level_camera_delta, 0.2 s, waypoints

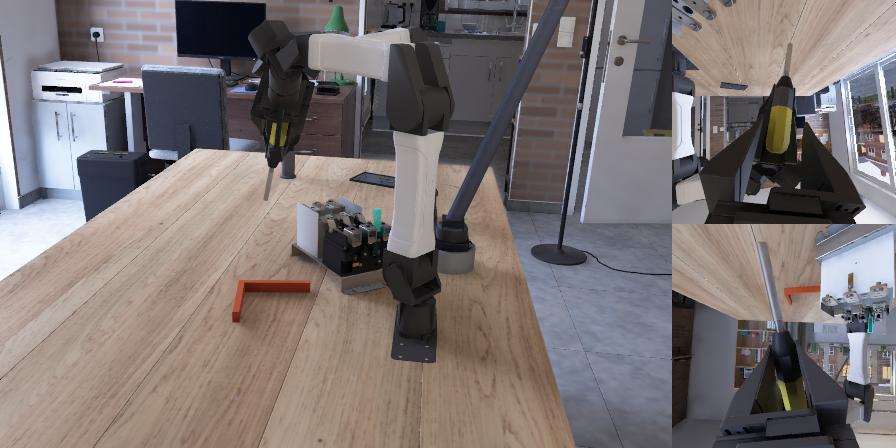R -117 345 1413, -15 53 -84, 98 21 -4, 30. L -111 290 1359, -10 57 82, -97 -22 3, 53. Camera 1302, 1 33 94, 100 -3 0

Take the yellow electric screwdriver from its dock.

R500500500500500500490 L501509513500501500494
